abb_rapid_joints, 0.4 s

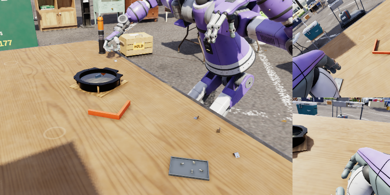R joints 98 110 -98 104 147 -26 -32, 374 -462 52, 10 48 -87, 99 -15 3, 10, tips 17 29 106, 18 65 108, 6 43 74, -10 40 66. L joints 28 82 57 130 95 -105 34, 351 359 328, 0 0 -100, -100 0 0, 96, tips 15 12 123, 21 -106 124, 4 -106 125, -13 -107 122. Torso joints 330. Base. Camera 1010 962 531, -47 -76 -45, -85 52 2
T_ROB_R: MoveAbsJ [98.4,109.7,-97.5,104.0,147.0,-26.1,-32.4], vmax, fine, tool0;
T_ROB_R: g_MoveTo 10.4;
T_ROB_R: Set_thumb [17.4,28.9,106.5];
T_ROB_R: Set_index [17.6,65.2,107.9];
T_ROB_R: Set_middle [6.3,43.5,74.1];
T_ROB_R: Set_ring [-10.1,40.4,65.7];
T_ROB_L: MoveAbsJ [28.3,81.7,56.8,129.8,94.8,-105.3,34.2], vmax, fine, tool0;
T_ROB_L: g_MoveTo 96.0;
T_ROB_L: Set_thumb [15.0,12.0,123.1];
T_ROB_L: Set_index [21.1,-105.7,124.2];
T_ROB_L: Set_middle [4.0,-106.2,125.3];
T_ROB_L: Set_ring [-12.6,-106.9,121.5];
Set_torso [330.0];
Set_base [0.0,0.0,0.0];

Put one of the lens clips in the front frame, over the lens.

T_ROB_R: MoveAbsJ [112.7,108.6,-114.4,99.7,147.9,-25.2,-39.5], vmax, fine, tool0;
T_ROB_R: g_MoveTo 10.5;
T_ROB_R: Set_thumb [17.2,28.9,106.1];
T_ROB_R: Set_index [17.1,64.9,108.0];
T_ROB_R: Set_middle [6.3,43.6,74.3];
T_ROB_R: Set_ring [-10.0,40.4,65.8];
T_ROB_L: MoveAbsJ [28.3,81.6,56.8,129.9,94.7,-105.3,34.2], vmax, fine, tool0;
Set_base [0.0,-0.2,0.0];
